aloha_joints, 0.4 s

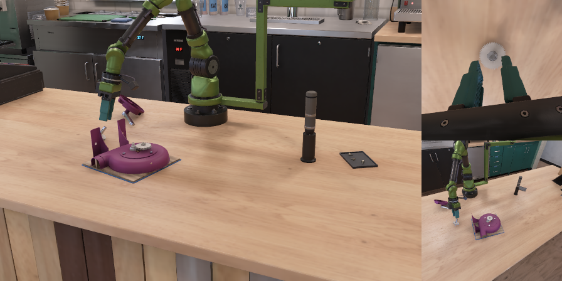R joints 15 17 -23 123 8 32 15, 320 -232 84, 22 -15 -96, 94 30 17, 28. Camera 1647 826 614, -84 -41 -36, -43 90 -2
[0.266, 0.292, -0.409, 2.142, 0.141, 0.553, 0.262, 0.30]

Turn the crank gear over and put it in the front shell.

[0.248, 0.292, -0.416, 2.156, 0.129, 0.519, 0.284, 0.30]
